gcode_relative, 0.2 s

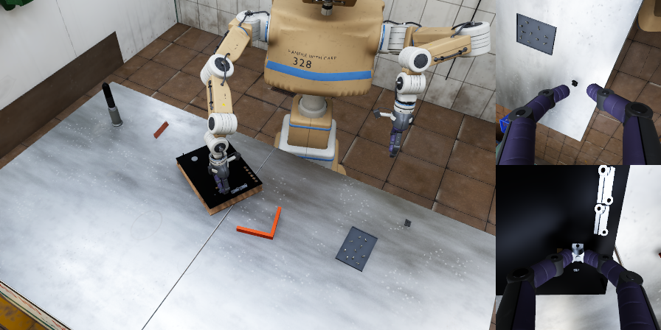R 526 -295 59, 3 4 -100, 75 66 5, 9, tips 0 -14 145, 0 12 146. L 431 270 262, 28 0 -96, -96 4 -28, 19, tips 0 18 146, 0 -18 147. Base. Camera 1446 -32 1270, -65 -12 -75, -17 98 0

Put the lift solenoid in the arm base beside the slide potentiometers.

T1 G91 G1 X0.0 Y0.0 Z0.0 A0.0 B0.0 C0.0 S12.2
T1 M100 (thumb) 0.0 -7.2 1.1
T1 M100 (index) 0.0 8.4 2.1
T2 G91 G1 X0.0 Y0.0 Z0.0 A0.0 B0.0 C0.0 S19.1
